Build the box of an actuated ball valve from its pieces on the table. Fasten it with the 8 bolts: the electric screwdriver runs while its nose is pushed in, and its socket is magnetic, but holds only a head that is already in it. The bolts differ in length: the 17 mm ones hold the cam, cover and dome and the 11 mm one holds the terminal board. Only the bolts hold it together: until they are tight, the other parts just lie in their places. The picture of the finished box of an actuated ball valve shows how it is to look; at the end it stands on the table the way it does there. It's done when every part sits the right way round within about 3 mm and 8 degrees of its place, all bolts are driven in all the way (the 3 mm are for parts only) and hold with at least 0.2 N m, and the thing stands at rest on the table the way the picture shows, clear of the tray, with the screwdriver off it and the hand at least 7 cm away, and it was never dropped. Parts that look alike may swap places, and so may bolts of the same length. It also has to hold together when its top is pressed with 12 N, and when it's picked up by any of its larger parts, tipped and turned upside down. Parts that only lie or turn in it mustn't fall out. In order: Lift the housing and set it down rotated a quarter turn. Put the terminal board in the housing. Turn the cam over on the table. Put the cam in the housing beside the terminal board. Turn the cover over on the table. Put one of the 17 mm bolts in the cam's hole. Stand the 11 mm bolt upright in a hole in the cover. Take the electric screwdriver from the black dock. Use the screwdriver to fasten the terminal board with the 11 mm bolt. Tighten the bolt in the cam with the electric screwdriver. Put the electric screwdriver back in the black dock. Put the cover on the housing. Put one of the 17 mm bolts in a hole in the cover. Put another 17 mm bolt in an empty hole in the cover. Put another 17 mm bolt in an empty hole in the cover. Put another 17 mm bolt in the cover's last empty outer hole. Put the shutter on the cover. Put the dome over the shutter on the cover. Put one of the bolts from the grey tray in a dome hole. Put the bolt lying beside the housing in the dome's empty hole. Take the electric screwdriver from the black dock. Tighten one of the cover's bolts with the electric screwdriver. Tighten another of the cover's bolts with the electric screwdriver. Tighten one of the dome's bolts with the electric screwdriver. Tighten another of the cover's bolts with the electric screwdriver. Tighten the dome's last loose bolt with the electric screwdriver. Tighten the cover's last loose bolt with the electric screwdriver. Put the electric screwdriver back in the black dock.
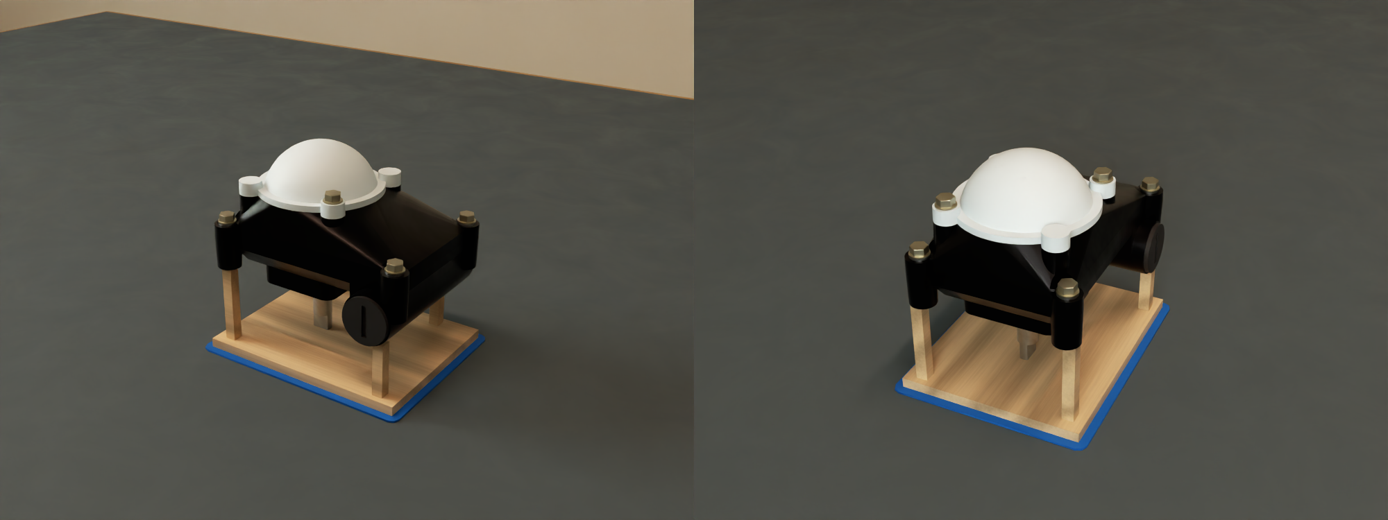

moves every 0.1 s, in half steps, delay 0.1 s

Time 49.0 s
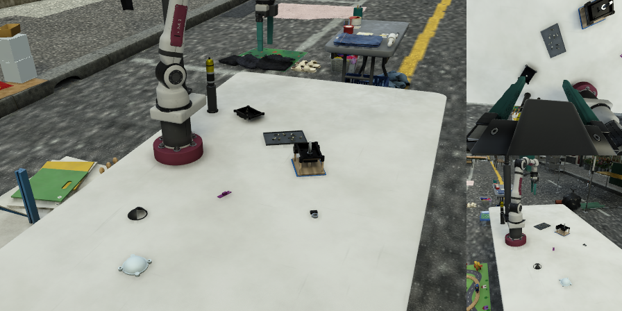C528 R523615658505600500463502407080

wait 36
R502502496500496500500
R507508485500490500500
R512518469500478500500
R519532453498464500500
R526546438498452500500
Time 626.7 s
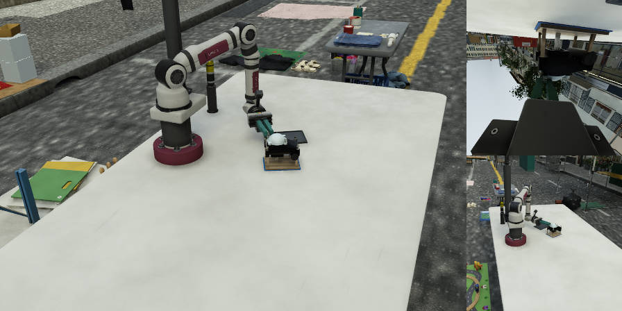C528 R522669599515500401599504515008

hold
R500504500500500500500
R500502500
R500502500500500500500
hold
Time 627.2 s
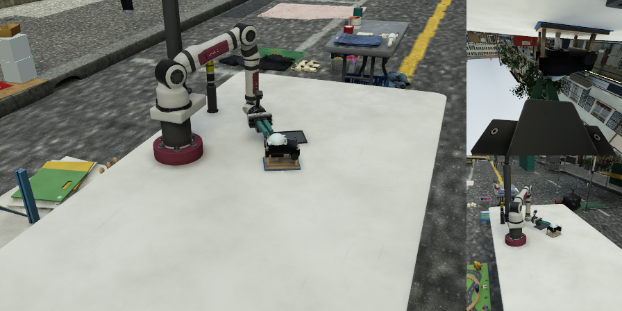C528 R522669599515498401599503515008

R500500500
hold
hold
hold
hold
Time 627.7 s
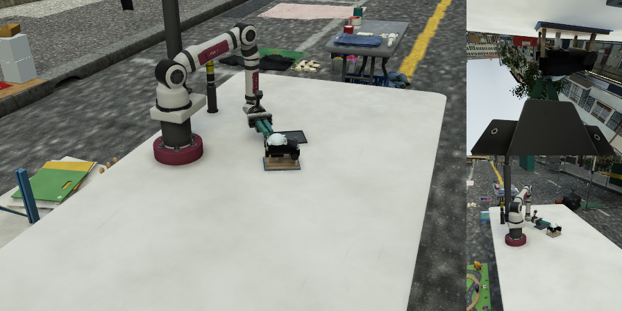C528 R522669599515499401599503515008

hold
hold
hold
hold
hold
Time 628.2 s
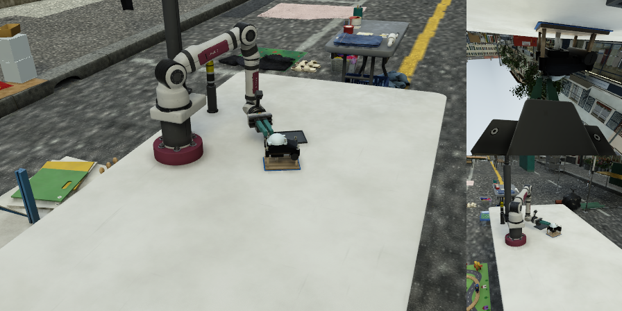C528 R522669599515499401599503515008

hold
hold
hold
hold
hold
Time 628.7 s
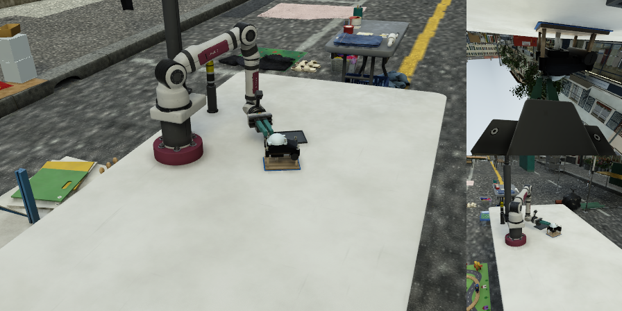C528 R522669599515499401599503515008

hold
hold
hold
hold
hold
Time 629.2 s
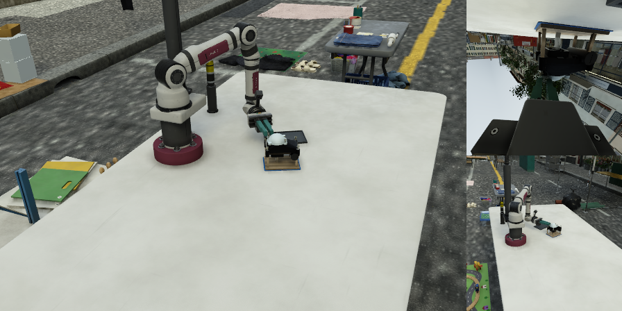C528 R522669599515499401599503515008

hold
hold
hold
hold
hold
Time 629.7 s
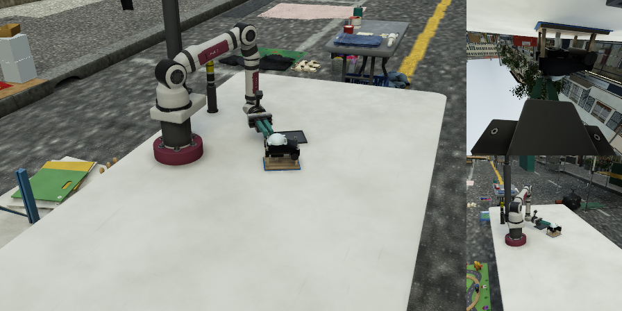C528 R522669599515499401599503515008

hold
hold
hold
hold
hold
hold
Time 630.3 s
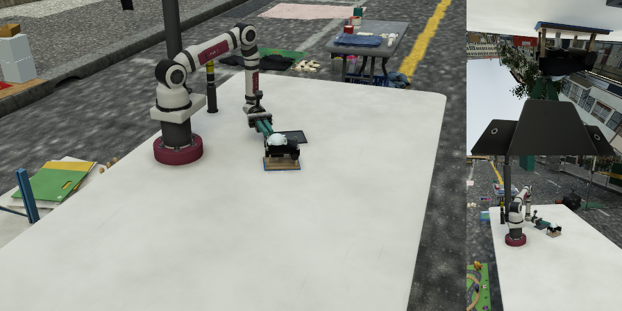C528 R522669599515499401599503515008

hold
hold
hold
hold
hold
hold
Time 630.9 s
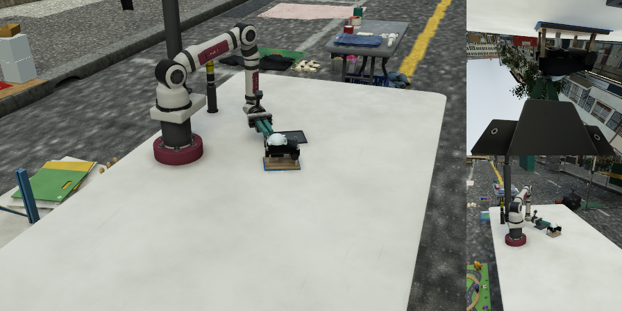C528 R522669599515499401599503515008

hold
hold
hold
hold
hold
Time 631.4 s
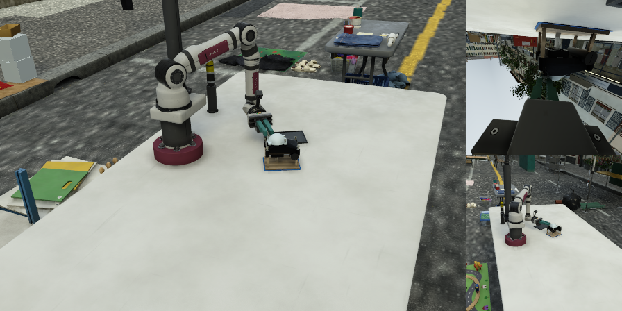C528 R522669599515499401599503515008

hold
hold
hold
hold
hold
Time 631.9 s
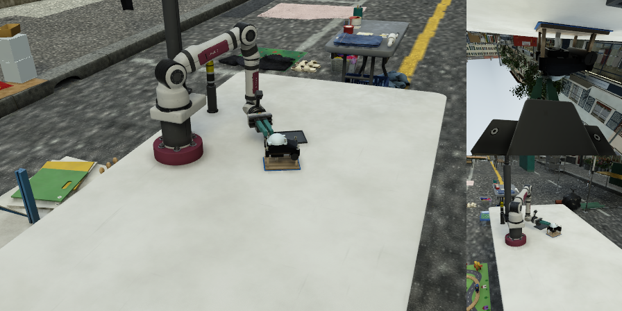C528 R522669599515499401599503515008

hold
hold
hold
hold
R500500500500500500514
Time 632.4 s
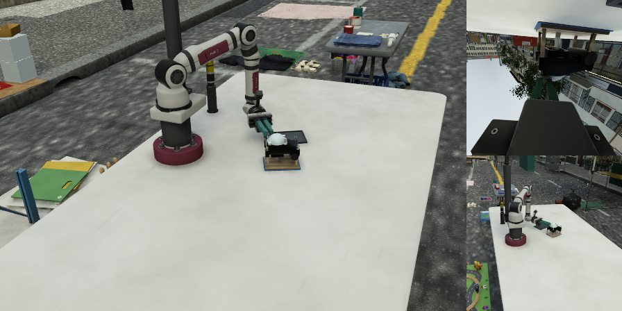C528 R522669599515499401599503515008

R500500500500500500503
hold
R500498502
R498494506
R497484512500500498500
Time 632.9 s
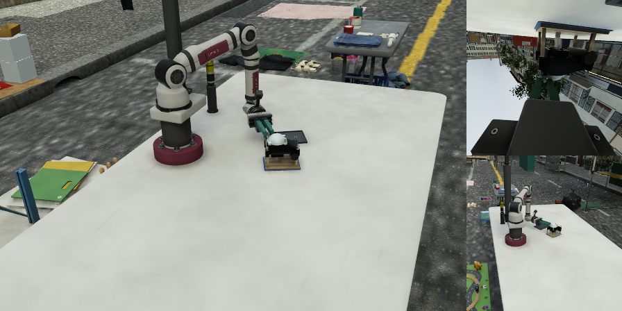C528 R522669599515499401599503515011

R497472518502500496540
R500454526505500488500
R500440534508500477500
R499428544515500463500
R496420552521500450500
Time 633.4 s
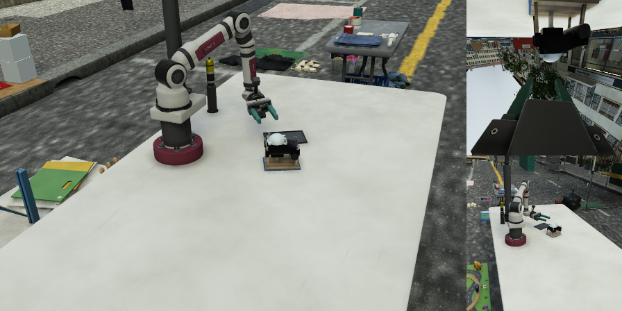C528 R522658606516502401598491516051

R494418561524502440500
R491420567528506436500
R487418571531508432500
R483418573533510431500
R482426579535512429500
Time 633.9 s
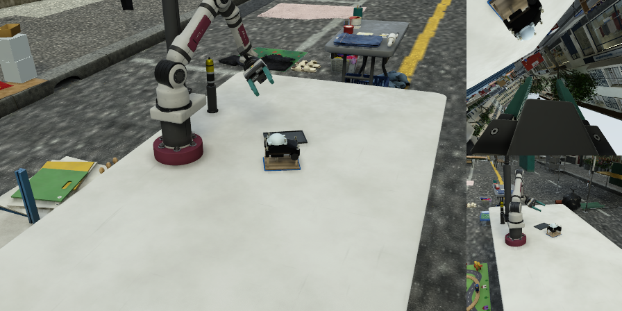C528 R520638621518517403582442505051

R478436586537516429500
R476444588541520429500
R472450590543526431500
R470458592543530433500
R471466594546534435500
